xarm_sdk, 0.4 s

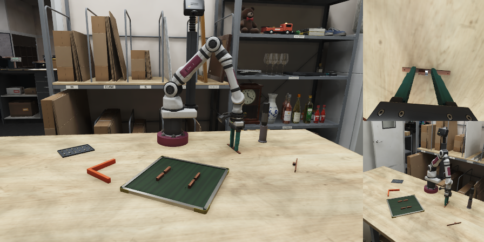R 148 297 777, -1 -1 -100, -99 -13 1, 41. Camera 1264 -126 1212, -96 13 -25, 13 99 2
arm.set_servo_cartesian([147.8, 296.6, 777.3, 179.5, -0.7, -82.6])
arm.set_gripper_position(437)

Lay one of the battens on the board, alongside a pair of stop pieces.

arm.set_servo_cartesian([147.8, 296.6, 777.4, 179.6, -0.6, -82.6])
arm.set_gripper_position(309)
